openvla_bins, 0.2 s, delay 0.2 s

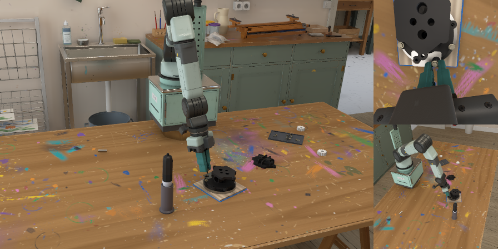R 64 151 1483, 17 96 23, -62 29 -73, 11. Camera 775, 4 -92 -39

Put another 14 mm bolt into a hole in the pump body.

127 130 129 128 128 128 0
